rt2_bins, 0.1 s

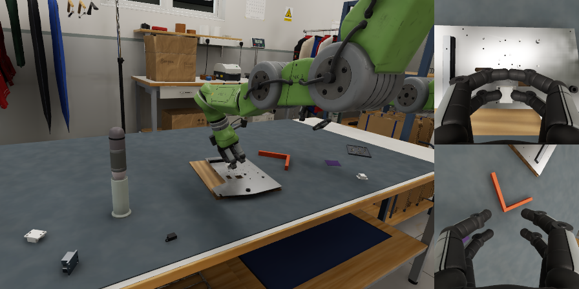R 579 -258 173, 28 36 -89, 83 38 41, 45, tips 18 -31 147, 18 31 146, -18 31 146, -18 -31 147. L 586 76 50, -7 -42 -91, -99 17 0, 0, tips 18 8 130, 18 -4 130, -18 -15 130, -18 14 130. Base. Camera -121 592 404, 81 -50 -31, -51 -86 6

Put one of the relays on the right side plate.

0 125 127 124 110 130 156 163 128 128 128 128 128 128 128 128 128 128 128 128 128 128 128 128 128 128 254 128 128 128 128 128 128 128 128 128 128 128 128 128 128 128
